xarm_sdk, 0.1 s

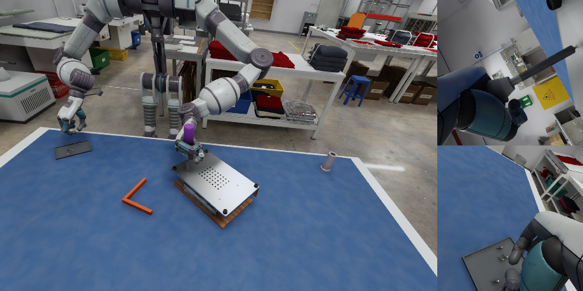R 504 -265 836, 0 -1 -100, 94 -35 1, 0, tips 24 44 133, 27 73 136, 9 54 93. L 758 371 985, 65 75 -5, -76 65 -7, 0, tips 48 -74 129, 29 -47 85, 7 -47 84. Base. Camera 1327 406 1461, -80 2 -60, -5 99 10
right.set_servo_cartesian([503.9, -265.4, 835.5, 179.6, 0.4, 69.7])
right.set_gripper_position(0)
right.move_thumb(23.8, 43.5, 133.1)
right.move_index(26.7, 73.1, 135.8)
right.move_middle(8.8, 53.9, 92.9)
left.set_servo_cartesian([758.4, 370.7, 985.4, -128.8, 85.1, -79.7])
left.set_gripper_position(0)
left.move_thumb(47.7, -73.9, 129.4)
left.move_index(29.1, -47.0, 85.5)
left.move_middle(7.5, -46.9, 83.5)
base.move(0.0, 0.0, 0.0)

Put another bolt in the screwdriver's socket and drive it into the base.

right.set_servo_cartesian([504.1, -265.5, 835.9, 179.6, 0.4, 69.7])
right.set_gripper_position(2)
right.move_thumb(23.9, 43.0, 133.0)
right.move_index(26.7, 72.7, 135.7)
right.move_middle(8.8, 53.9, 93.1)
left.set_servo_cartesian([759.2, 371.8, 983.6, -126.3, 85.3, -77.2])
left.move_thumb(46.2, -77.9, 127.5)
left.move_index(31.1, -56.0, 70.5)
left.move_middle(7.9, -56.8, 72.5)
base.move(0.0, -0.1, 0.0)
